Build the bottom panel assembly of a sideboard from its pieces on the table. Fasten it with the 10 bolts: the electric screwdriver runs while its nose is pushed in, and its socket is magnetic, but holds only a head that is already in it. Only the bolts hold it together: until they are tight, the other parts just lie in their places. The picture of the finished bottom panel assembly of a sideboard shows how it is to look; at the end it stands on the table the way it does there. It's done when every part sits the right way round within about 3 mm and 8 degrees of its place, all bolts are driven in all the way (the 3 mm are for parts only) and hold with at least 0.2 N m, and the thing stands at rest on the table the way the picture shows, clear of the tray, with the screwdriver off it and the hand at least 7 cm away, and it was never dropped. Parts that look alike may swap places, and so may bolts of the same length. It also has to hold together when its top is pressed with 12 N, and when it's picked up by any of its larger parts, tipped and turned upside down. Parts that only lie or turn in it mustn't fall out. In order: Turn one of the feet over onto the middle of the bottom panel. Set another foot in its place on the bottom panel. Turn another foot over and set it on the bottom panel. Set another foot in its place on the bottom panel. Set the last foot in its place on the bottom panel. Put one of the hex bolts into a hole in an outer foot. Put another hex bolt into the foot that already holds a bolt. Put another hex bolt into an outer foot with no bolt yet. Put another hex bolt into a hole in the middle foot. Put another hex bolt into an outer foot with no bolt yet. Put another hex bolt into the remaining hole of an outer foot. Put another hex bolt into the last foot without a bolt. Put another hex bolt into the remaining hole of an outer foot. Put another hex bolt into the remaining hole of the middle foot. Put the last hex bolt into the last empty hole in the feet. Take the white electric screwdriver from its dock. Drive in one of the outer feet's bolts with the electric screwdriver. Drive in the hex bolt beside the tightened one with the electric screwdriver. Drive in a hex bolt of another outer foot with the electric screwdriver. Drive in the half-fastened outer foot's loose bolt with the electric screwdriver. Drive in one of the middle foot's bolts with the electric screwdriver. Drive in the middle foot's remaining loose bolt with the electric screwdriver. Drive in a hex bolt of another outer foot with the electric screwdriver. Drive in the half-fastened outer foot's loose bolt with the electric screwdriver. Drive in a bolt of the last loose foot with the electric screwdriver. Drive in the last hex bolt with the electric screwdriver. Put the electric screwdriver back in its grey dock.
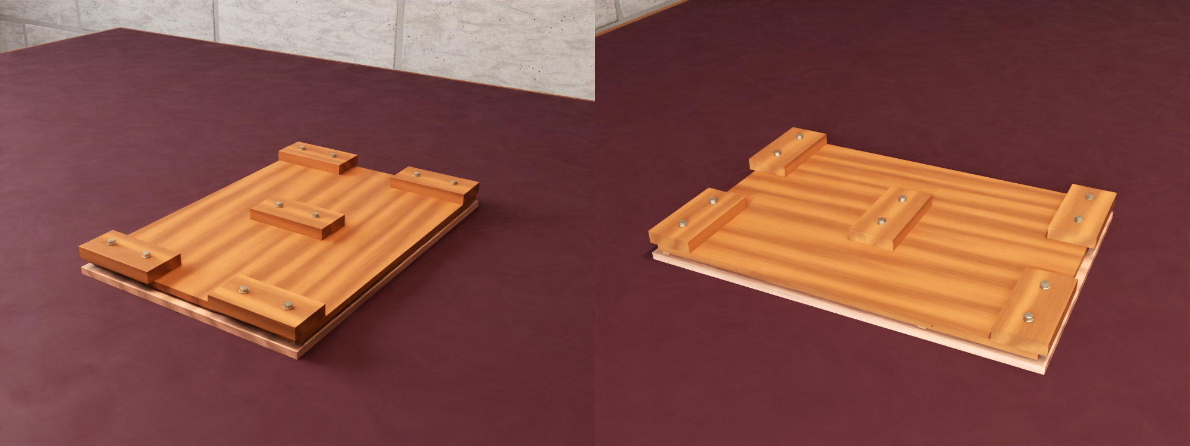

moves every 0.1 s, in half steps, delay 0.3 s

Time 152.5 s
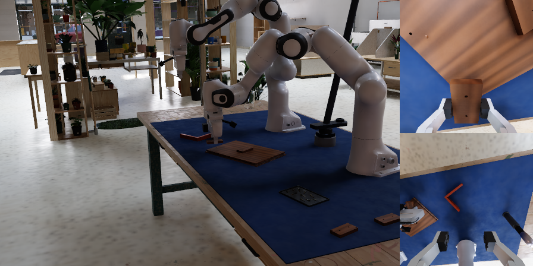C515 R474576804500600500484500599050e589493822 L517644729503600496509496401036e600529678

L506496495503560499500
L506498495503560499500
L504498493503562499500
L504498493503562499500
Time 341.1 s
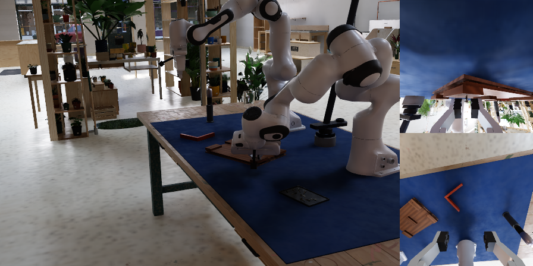C515 R474576804500600500484500599050e589493822 L558647677512580559402500519012e626535593

L501480477493496489500
L500476460487494481500
L500476441479492472500
L503480425471490466500
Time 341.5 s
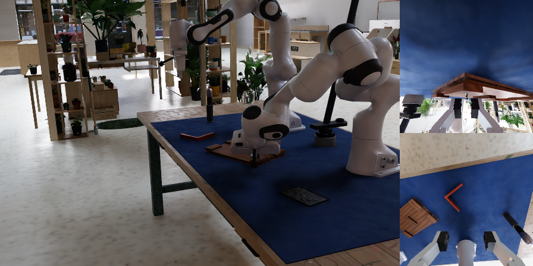C515 R474576804500600500484500599050e589493822 L558646676513580558402502518011e627534593

L506482414464486461500
L509488404458484461504e494456546
L513494399455482465500
L519498395451482468505
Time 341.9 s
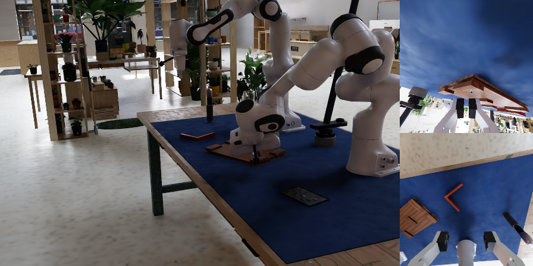C515 R474576804500600500484500599050e589493822 L559641665525584548403522511006e629525598

L523500396448484473500
L527504395445484476500
L533504397443484482500
L537504398443484488500
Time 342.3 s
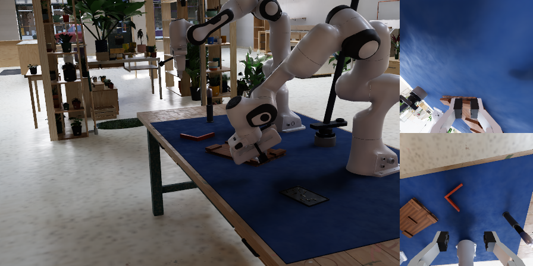C515 R474576804500600500484500599050e589493822 L562640644542587526412546487011e628516608

L542504402441486494500
L549508404439486500500e505484523
L553512408440488504500
L551516411443490509500
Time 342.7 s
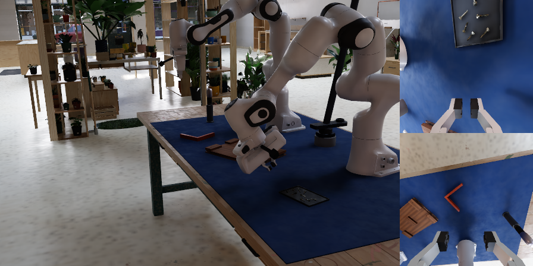C515 R474576804500600500484500599050e589493822 L569640623553585498423547458011e626512616

L547518425448492511500
L542518440457494511500
L532516458470498509500
L521510473481500507500
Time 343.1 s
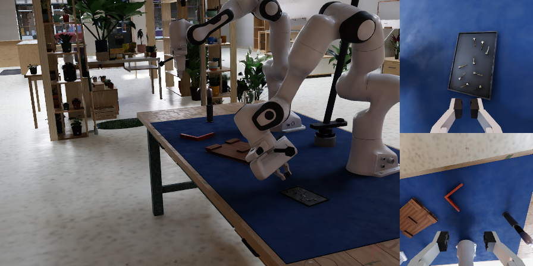C515 R474576804500600500484500599050e589493822 L579643603553579469428523434011e627509619

L511506487489500503500
L504504495
hold
hold
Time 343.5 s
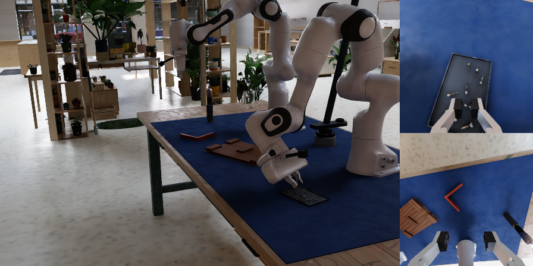C515 R474576804500600500484500599050e589493822 L586646594550573453430502429011e627509620

L500500500
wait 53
L503506497
L506514494
L509522492500498500500
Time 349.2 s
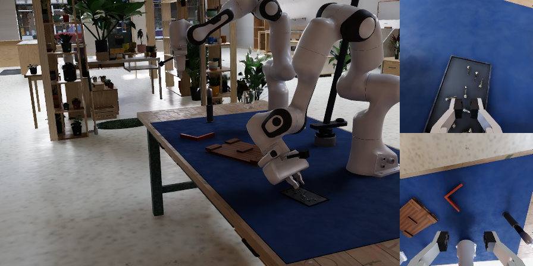C515 R474576804500600500484500599050e589493822 L586646593550572451430500429011e626509620

L509524490
L506520494
L503514499
L500508500
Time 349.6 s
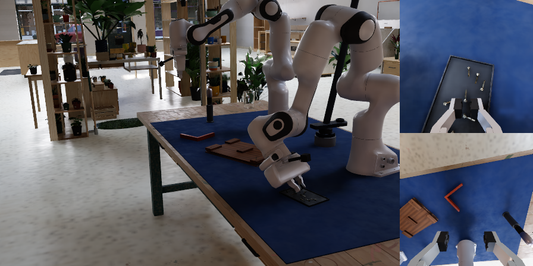C515 R474576804500600500484500599050e589493822 L588649592550572451430500428011e625511618

hold
L500504500
L500504500
L502504501500498500500
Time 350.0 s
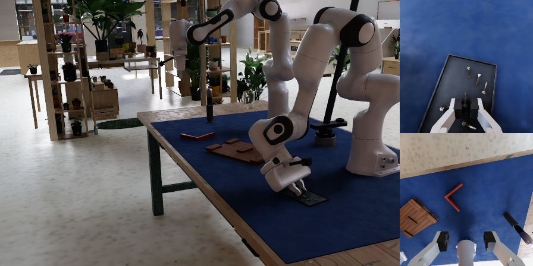C515 R474576804500600500484500599050e589493822 L588652591550572451430500428011e624513616

L500502500
L500502500
hold
L500502500500500500489
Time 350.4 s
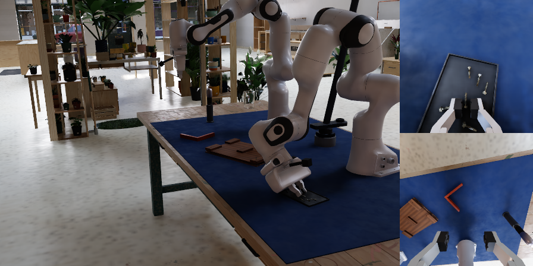C515 R474576804500600500484500599050e589493822 L588653591550572452431500428011e623513616

hold
hold
hold
hold
L500498500
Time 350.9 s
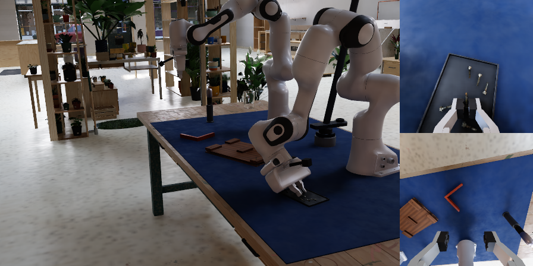C515 R474576804500600500484500599050e589493822 L588653591551572452431500428006e623513616

L501494498
L501482498
L502476501
L500476500
L500482500500500500500
hold
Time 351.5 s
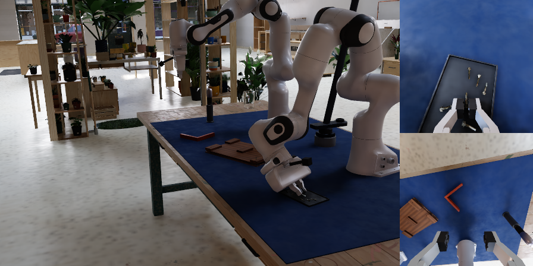C515 R474576804500600500484500599050e589493822 L588651591550572452431500428006e624512617

hold
hold
hold
hold
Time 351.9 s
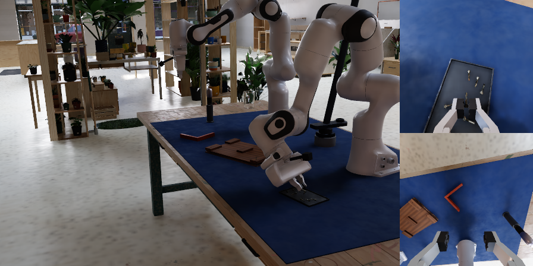C515 R474576804500600500484500599050e589493822 L588647591550572451431500428006e626510619

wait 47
L496496505504500499500
L492494512509502499500e508498496
L481488526516504495500
L473484538526504491500
L461478557537506489500
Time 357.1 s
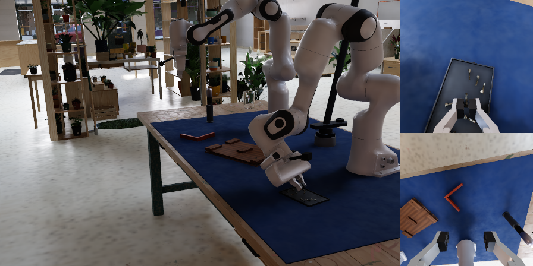C515 R474576804500600500484500599050e589493822 L588647592550572453431501428006e626509619

L455476574547508490500
L449476589553512492500
L448480597556514495500
L453486602557514499500e500510481
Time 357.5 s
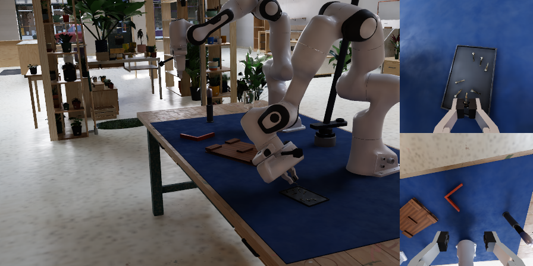C515 R474576804500600500484500599050e589493822 L582643601553578467428521434006e627509619

L458488604556514503500
L467490605554514509500
L472492609555514513500
L478492608553514519500e512512468
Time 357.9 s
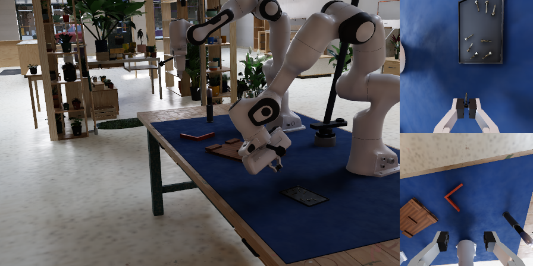C515 R474576804500600500484500599050e589493822 L571640622553585494422545456006e627509618

L480492609552516523500
L486492611550516527500
L491494613547516530500
L499498609545516535500
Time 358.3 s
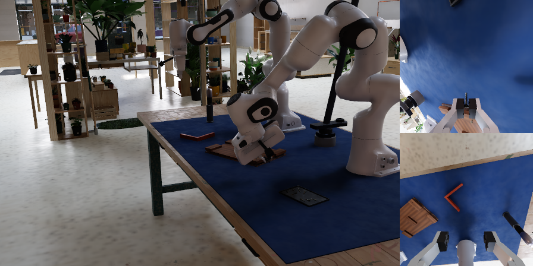C515 R474576804500600500484500599050e589493822 L565637644544587520414548484006e628511614

L504502606542516539500
L507506597536512539500
L507508582529510534500
L508508559521506526500
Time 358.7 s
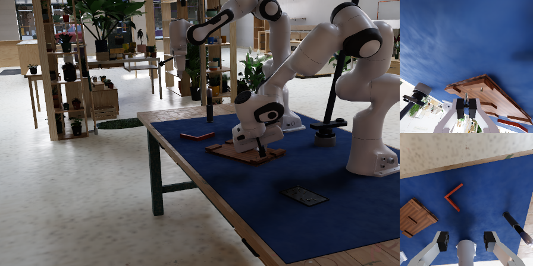C515 R474576804500600500484500599050e589493822 L564637667528586543404527509006e631516606

L507506538515504518500
L504502520
L501500509503500503500
hold
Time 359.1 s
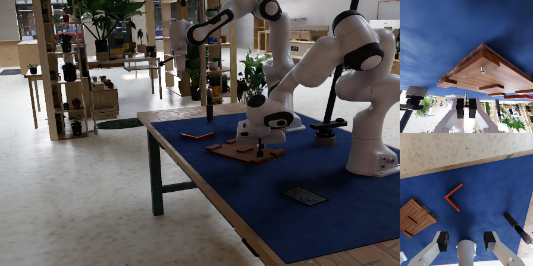C515 R474576804500600500484500599050e589493822 L565638682513581557402503518006e630524599

hold
hold
hold
hold
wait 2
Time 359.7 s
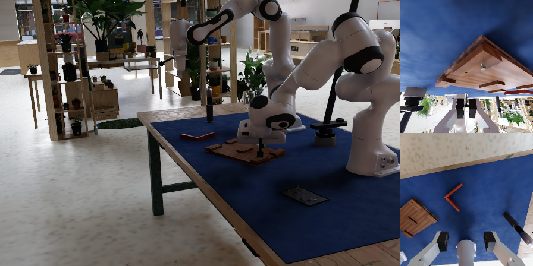C515 R474576804500600500484500599050e589493822 L565638684511580559402500519006e630526597

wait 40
L500502500
L501510498
L499518497
L499526497
L501530498
L501528498
L500522500
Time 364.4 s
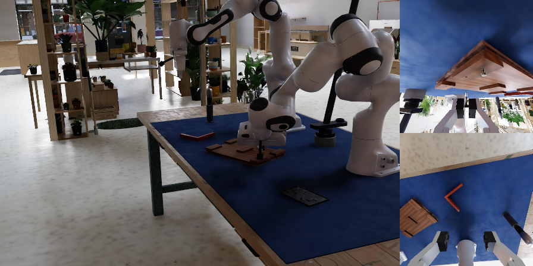C515 R474576804500600500484500599050e589493822 L565641684512580559402500519006e629527597

L500516500
L500510500
hold
L500502500
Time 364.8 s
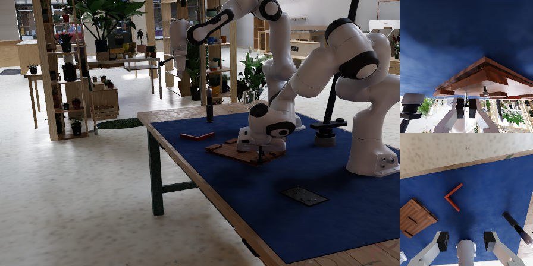C515 R474576804500600500484500599050e589493822 L565646683512580559402500519006e625530597

hold
hold
hold
hold
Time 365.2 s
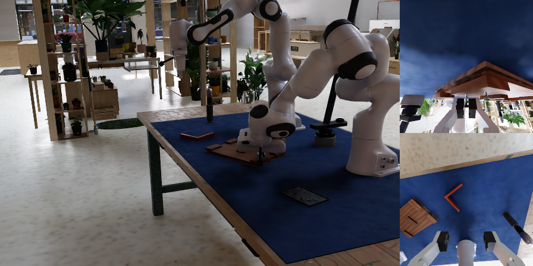C515 R474576804500600500484500599050e589493822 L565647683511580559402500519006e624530597

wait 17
L500500500500502500514
L500500500500502500506
L500500500500500500500
hold
hold
hold
L500496500
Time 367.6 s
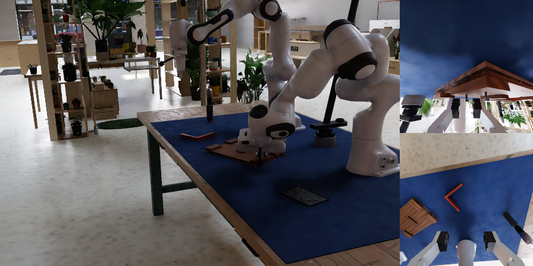C515 R474576804500600500484500599050e589493822 L565647683512580559402500519012e624530597

L499488496501496498500
L497480491500492494496
L496472480498484487500
L493466470498478480495
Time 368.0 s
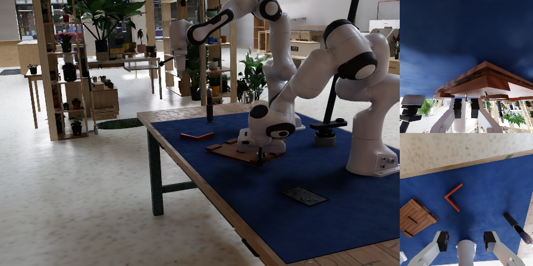C515 R474576804500600500484500599050e589493822 L565647683512580559402500519012e624530597

L489462457496468473500
L486462445496460465500
L488468438496454461500
L490474432494452458504
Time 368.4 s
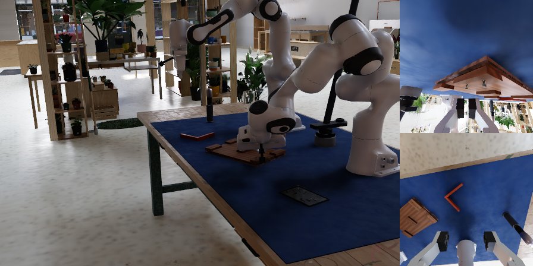C515 R474576804500600500484500599050e589493822 L564641679512580559401509508004e629526597

L493482431494452458500
L493490431492452458505
L495498429492454458500
L497500430491454457500
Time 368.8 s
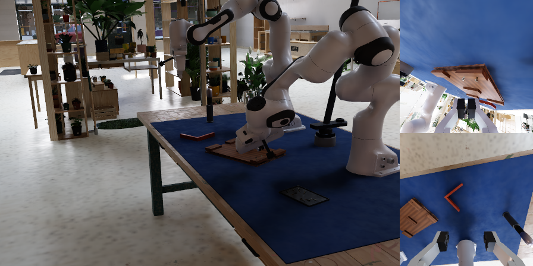C515 R474576804500600500484500599050e589493822 L562634667514578561410535476004e637519598

L500504427491454457500
L502502429490456459503
L506502428488456458500
L508502429487454456500
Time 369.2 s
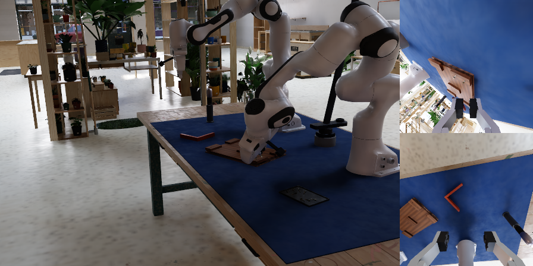C515 R474576804500600500484500599050e589493822 L561633652517576562439558446008e640515602

L510502430487454456500
L512502430486456458500
L516502431486456458500
L519504435487456456500e496502499
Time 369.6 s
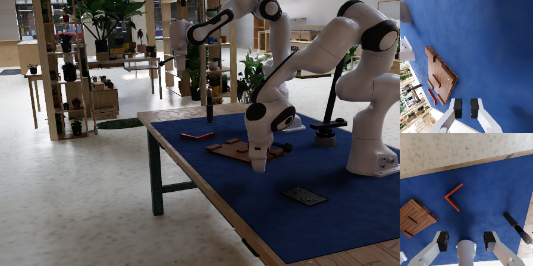C515 R474576804500600500484500599050e589493822 L563634637520575563481566427011e639512605

L520508437487458456500
L520514437484458457500
L521520440484458457500
L525526441484458457500
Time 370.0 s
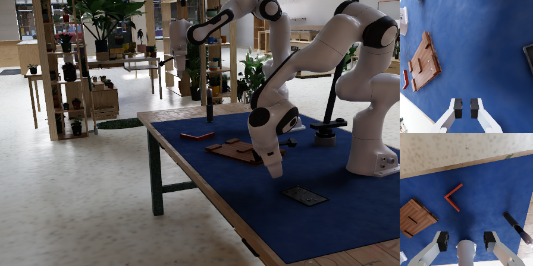C515 R474576804500600500484500599050e589493822 L566634623523574563528557423011e638511607

L526532445484458457500
L527536450484460459500
L524534457484466464500
L519528466486474470500
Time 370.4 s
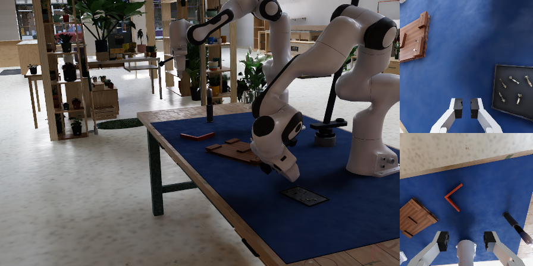C515 R474576804500600500484500599050e589493822 L570638610527573563566534433011e636514605

L514520477492482481500
L509514486495488488500
L504508493497494495500
hold
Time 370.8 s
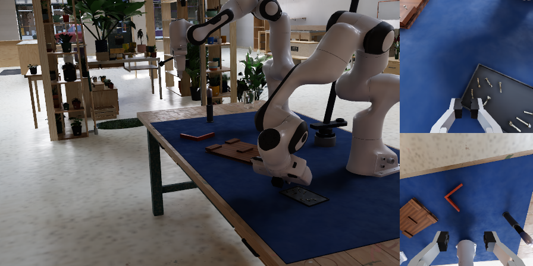C515 R474576804500600500484500599050e589493822 L575645601530572563587506451011e633518603

hold
hold
hold
hold
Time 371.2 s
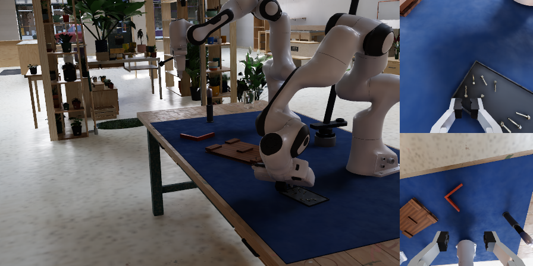C515 R474576804500600500484500599050e589493822 L577647599530572563590500456011e632519602

hold
hold
hold
hold
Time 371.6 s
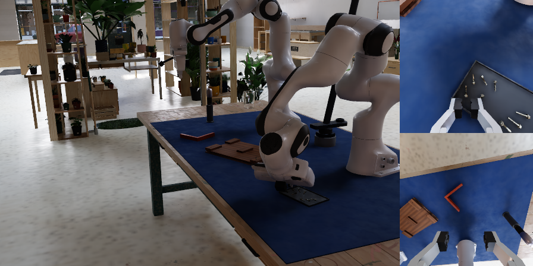C515 R474576804500600500484500599050e589493822 L577647599530572563590500456011e632519602

hold
hold
hold
hold
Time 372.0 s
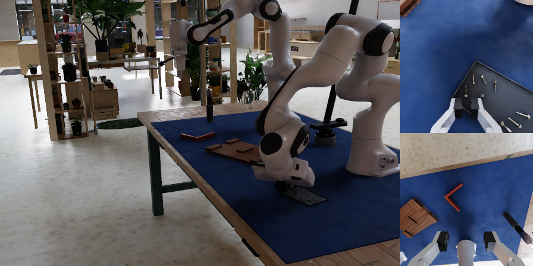C515 R474576804500600500484500599050e589493822 L577646599530572562590500456011e632519602

hold
hold
hold
hold
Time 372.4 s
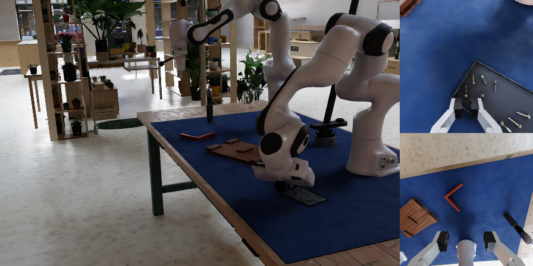C515 R474576804500600500484500599050e589493822 L577646599530572563590500456011e632519602

hold
hold
hold
hold
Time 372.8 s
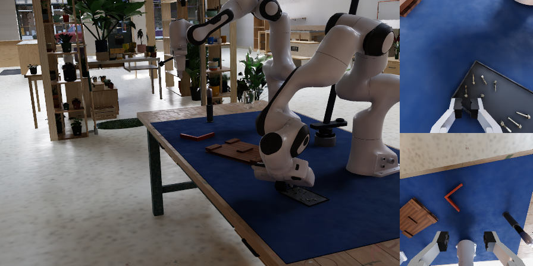C515 R474576804500600500484500599050e589493822 L577646599530572563590500456011e632519602

hold
hold
hold
hold
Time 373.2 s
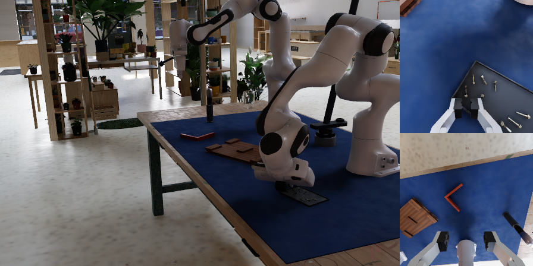C515 R474576804500600500484500599050e589493822 L577646599530572563590500456011e632519602

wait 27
L501502503
L503508505
L503514509501498498500
L504522514501496498500e501510490
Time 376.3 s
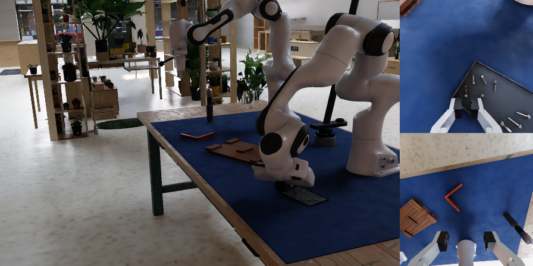C515 R474576804500600500484500599050e589493822 L577646599530572563590500456011e632519602

L504524514500494500500
L504520508
L501512503
L500506500
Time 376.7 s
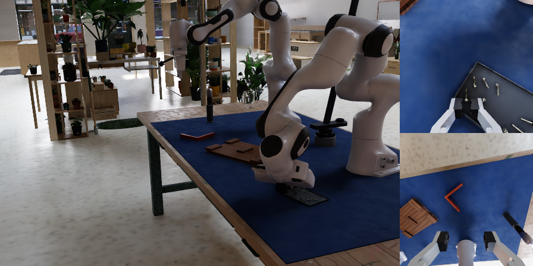C515 R474576804500600500484500599050e589493822 L577649601530572563590500457011e632520601

L500504500
hold
L500504500
hold
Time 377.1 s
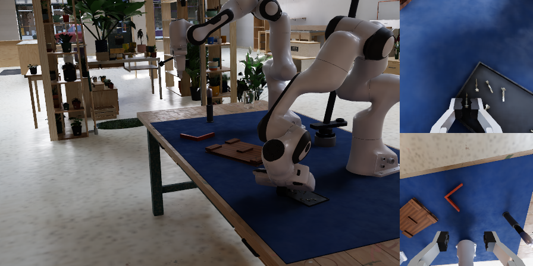C515 R474576804500600500484500599050e589493822 L578652602529572564591500459011e631522600

hold
L502502501
L502504501500500500489
hold
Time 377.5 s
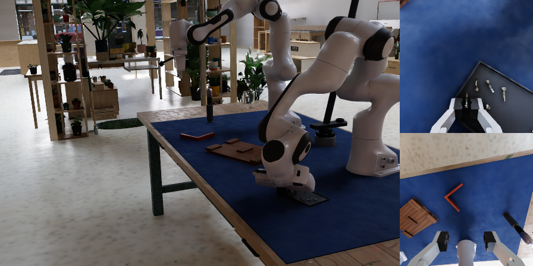C515 R474576804500600500484500599050e589493822 L578653602529572564591500459011e631522599

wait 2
L502502501
L502498501
L502490501
L500480500
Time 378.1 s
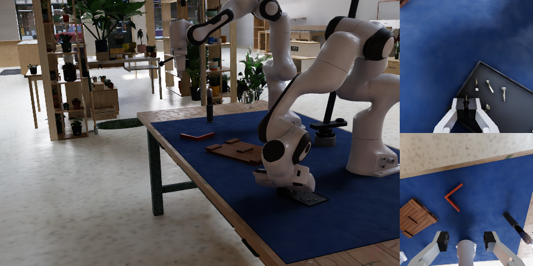C515 R474576804500600500484500599050e589493822 L578653602529572564591500459006e631522599

L498474499
L500478500
L500486500
hold
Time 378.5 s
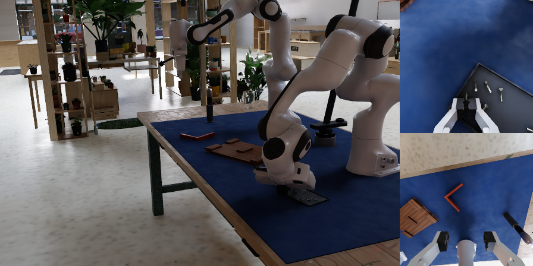C515 R474576804500600500484500599050e589493822 L578650602529572563591500459006e632521600

L500498500
hold
hold
hold
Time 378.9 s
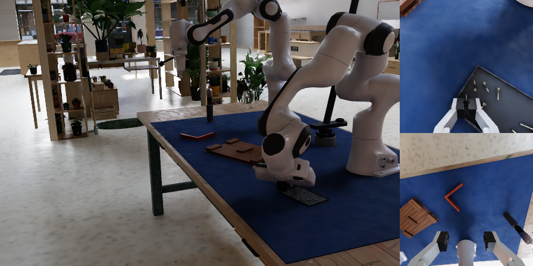C515 R474576804500600500484500599050e589493822 L578648602529572564591500459006e633518602

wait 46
L497498503499502502500
L489494507501504504500
L478486516501510509500
L464480526501516515500
L449472541503522522500
L437468551505528529500
